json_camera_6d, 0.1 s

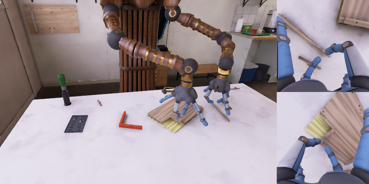R 241 124 939, -1 87 49, 72 -33 61, 26, tips 0 -22 179, 146 0 157, 0 23 179, -143 0 160. L 520 73 1128, -1 88 48, -99 5 -13, 26, tips 0 23 163, 144 0 160, 0 -23 163, -145 0 159. Base. Camera 629, 1 -88 -48
{"right": {"position": [0.241, 0.124, 0.939], "rotation": [-0.696, -0.359, 0.622, 0.718, -0.331, 0.612], "gripper": 0.026, "thumb": [0.000, -0.022, 0.179], "index": [0.146, 0.000, 0.157], "middle": [0.000, 0.023, 0.179], "ring": [-0.143, 0.000, 0.160]}, "left": {"position": [0.520, 0.073, 1.128], "rotation": [0.137, 0.475, -0.869, -0.990, 0.053, -0.127], "gripper": 0.026, "thumb": [0.000, 0.023, 0.163], "index": [0.144, 0.000, 0.160], "middle": [0.000, -0.023, 0.163], "ring": [-0.145, 0.000, 0.159]}, "base": [0.000, 0.000, 0.000]}

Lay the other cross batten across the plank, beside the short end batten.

{"right": {"position": [0.241, 0.124, 0.939], "rotation": [-0.696, -0.359, 0.622, 0.718, -0.331, 0.612], "gripper": 0.026, "thumb": [0.000, -0.023, 0.178], "index": [0.145, 0.000, 0.158], "middle": [0.000, 0.024, 0.179], "ring": [-0.147, 0.000, 0.156]}, "left": {"position": [0.520, 0.079, 1.132], "rotation": [0.138, 0.476, -0.869, -0.990, 0.053, -0.128], "gripper": 0.026, "thumb": [0.000, 0.023, 0.163], "index": [0.146, 0.000, 0.157], "middle": [0.000, -0.023, 0.163], "ring": [-0.147, 0.000, 0.158]}, "base": [0.000, 0.000, 0.000]}
